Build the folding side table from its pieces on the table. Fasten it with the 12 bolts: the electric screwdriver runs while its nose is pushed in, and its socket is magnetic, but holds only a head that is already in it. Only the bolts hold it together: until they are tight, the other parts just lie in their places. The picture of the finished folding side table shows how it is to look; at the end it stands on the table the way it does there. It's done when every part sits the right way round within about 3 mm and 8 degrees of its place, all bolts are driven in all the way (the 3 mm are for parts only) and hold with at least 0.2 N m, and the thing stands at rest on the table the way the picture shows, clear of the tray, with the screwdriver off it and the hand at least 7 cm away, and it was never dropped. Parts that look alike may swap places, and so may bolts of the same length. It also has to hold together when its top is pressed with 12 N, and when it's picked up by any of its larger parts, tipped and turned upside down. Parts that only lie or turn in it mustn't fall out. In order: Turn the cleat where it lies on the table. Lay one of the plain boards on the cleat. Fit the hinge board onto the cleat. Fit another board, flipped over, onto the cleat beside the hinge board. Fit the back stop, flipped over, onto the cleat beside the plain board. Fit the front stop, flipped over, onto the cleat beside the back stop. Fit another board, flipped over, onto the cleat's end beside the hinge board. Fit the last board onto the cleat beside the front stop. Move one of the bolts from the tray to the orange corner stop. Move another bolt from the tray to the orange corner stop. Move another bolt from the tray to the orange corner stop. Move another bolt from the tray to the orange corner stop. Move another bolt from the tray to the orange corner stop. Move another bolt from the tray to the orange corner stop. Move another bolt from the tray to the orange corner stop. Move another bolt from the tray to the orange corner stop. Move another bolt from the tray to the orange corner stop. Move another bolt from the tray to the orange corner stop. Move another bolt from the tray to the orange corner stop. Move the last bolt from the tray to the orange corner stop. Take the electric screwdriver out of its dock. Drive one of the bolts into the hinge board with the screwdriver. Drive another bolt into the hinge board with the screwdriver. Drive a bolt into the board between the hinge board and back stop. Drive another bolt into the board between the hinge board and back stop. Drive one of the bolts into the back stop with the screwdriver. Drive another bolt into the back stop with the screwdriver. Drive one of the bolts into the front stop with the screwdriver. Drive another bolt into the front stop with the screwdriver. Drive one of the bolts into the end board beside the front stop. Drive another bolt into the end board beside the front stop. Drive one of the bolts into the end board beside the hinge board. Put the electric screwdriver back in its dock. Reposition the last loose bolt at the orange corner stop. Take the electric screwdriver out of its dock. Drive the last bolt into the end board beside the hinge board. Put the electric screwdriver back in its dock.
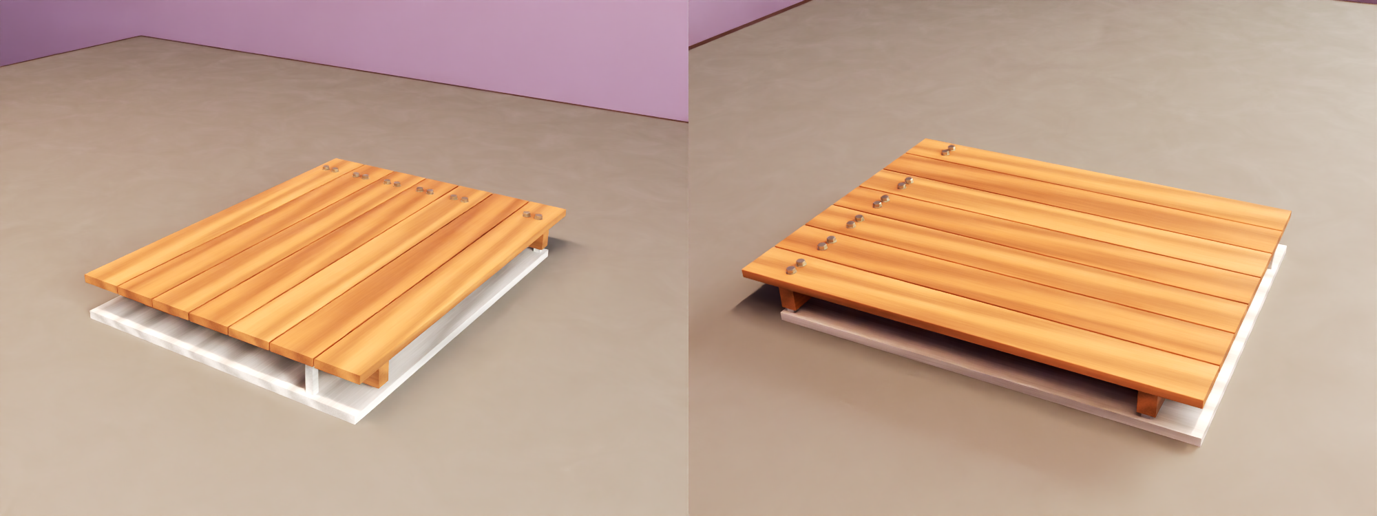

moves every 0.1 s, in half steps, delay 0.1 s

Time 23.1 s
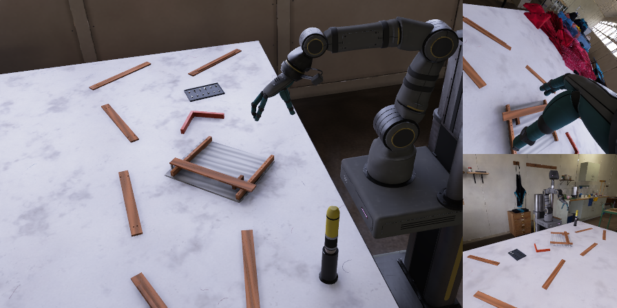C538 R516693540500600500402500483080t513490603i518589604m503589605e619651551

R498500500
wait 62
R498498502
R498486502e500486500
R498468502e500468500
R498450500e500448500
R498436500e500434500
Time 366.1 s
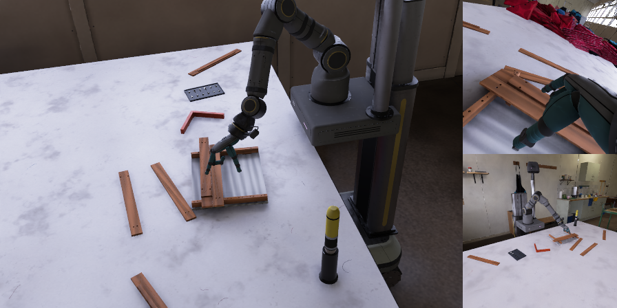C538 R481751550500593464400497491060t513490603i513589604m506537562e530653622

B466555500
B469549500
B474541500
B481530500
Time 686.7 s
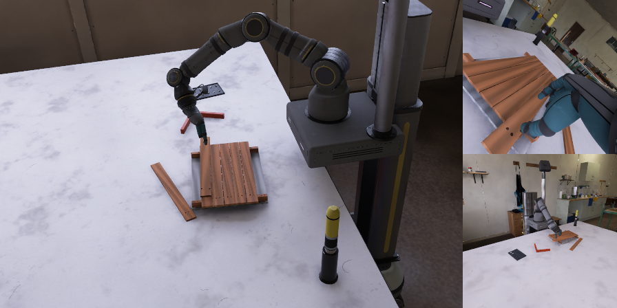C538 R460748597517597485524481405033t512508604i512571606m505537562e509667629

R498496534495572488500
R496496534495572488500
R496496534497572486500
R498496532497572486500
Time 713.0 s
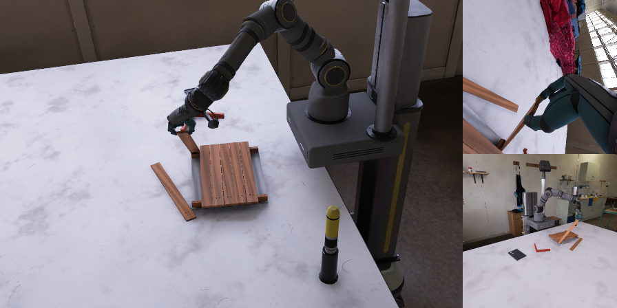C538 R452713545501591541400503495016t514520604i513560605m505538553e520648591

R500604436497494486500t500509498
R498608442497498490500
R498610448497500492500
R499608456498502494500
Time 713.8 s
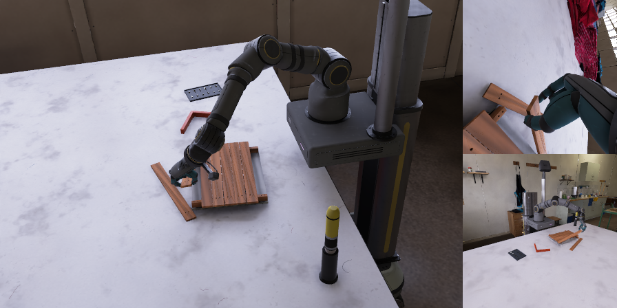C538 R452744528509591540401512494016t514520604i513560605m505538553e510669577

R502556496
R502546498
R500536498498502500500
R500522500
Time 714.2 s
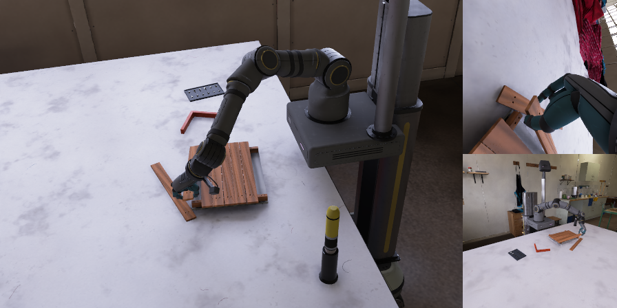C538 R452753527510592539401512496016t513520604i513560605m505538553e509673576

hold
hold
hold
hold
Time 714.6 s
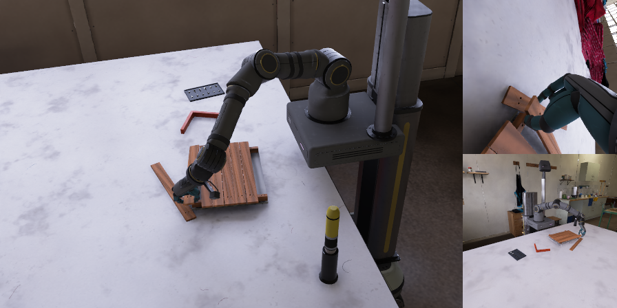C538 R452755527510592538401512496016t513520604i513560605m505538553e509675575

hold
hold
hold
hold
hold
hold
hold
Rt500509498
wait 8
R500502502
R500506500
R502510500500498500500
R502512498500498502500
R502512500498498506500
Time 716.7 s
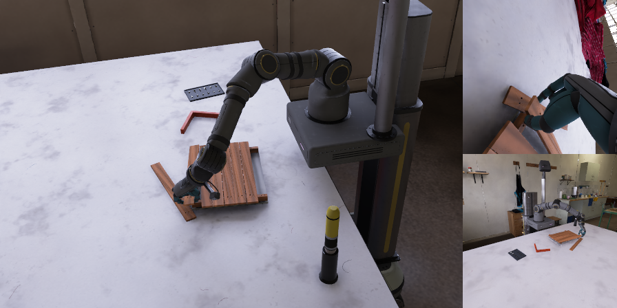C538 R452757527510592538401512496016t513520604i513560605m505538553e509675575

R502512502499500508500
R502510502499500510500
R504508502
hold
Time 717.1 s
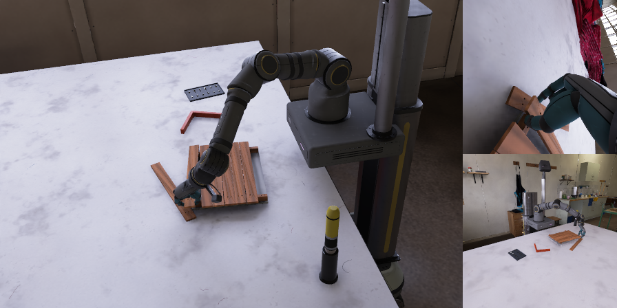C538 R452758527506592538400509496016t513520604i513560605m505538553e509675574

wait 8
Rt500504499i500496499
Rt500499500i500501500
hold
Rt500499500i500501500
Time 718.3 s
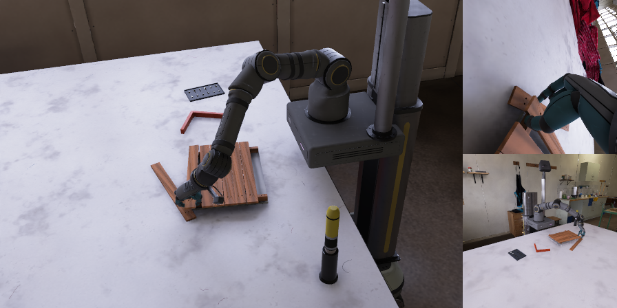C538 R453759527505592538400507496018t513519604i513561605m505538553e509675574

Rt500499500i500501500
Rt500499500
hold
hold
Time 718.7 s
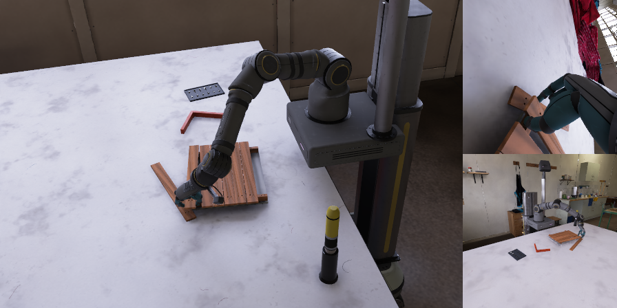C538 R453759527505592538400507496020t513518604i513562605m505538553e509675574

Rt500499500m500499503
Rt500498500m500499506
Rm500499506
Rm500500505
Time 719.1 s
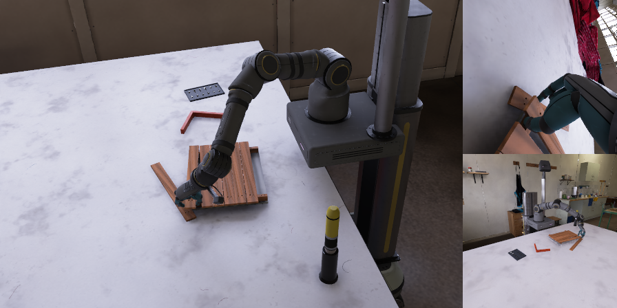C538 R453759527505592538400507496020t513517604i513562605m505537556e509675574

Ri500501500m500500504
hold
hold
hold
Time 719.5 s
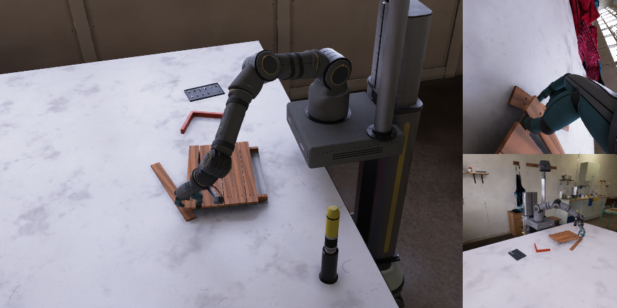C538 R453759527505592538400507496021t513516604i513563605m505536562e509675574

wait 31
R500490502
R500480502t500498500i500502500
R499474508492500499500t500492500i500507500
R499472514482502495500
R496476524469502492500
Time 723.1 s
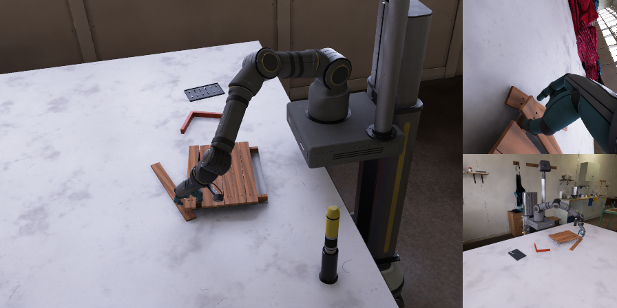C538 R453756527505593535400507496030t513510604i513569605m505536562e509672576

R496480530461504487500
R494484536455504485500e486456589
R497488538451504483500
R495488540451504483500
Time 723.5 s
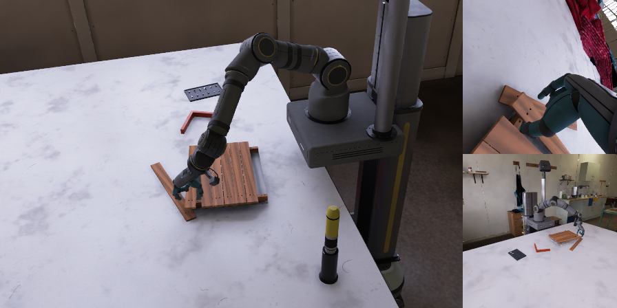C538 R452754531512598514401513495033t513508604i513570605m505536562e507665588

R497490538451506483500
R496492536453506485500
R496496532457504487500
R496510524469502490500
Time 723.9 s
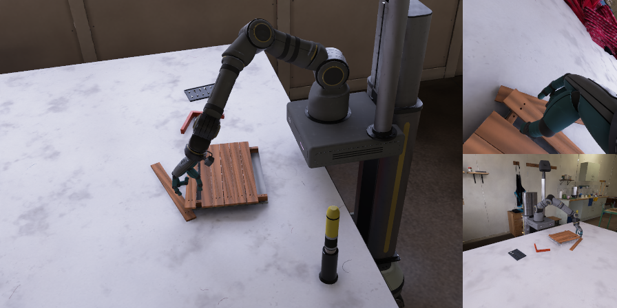C538 R452753536520597489402519494033t513508604i513570605m505536562e507661601

R497522514
R501528508
R504524504
R508514503
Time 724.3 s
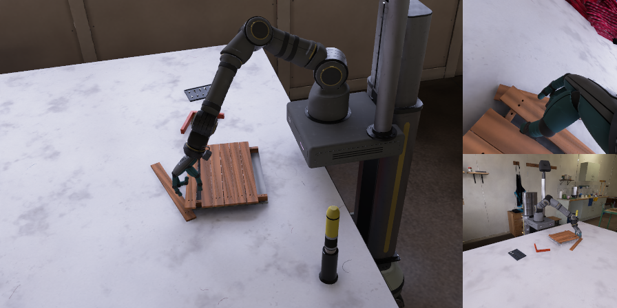C538 R452756537522596481403521493033t513508604i513570605m505536562e506663604

R512506503
R514502503e502496504
R514500501
R514500501
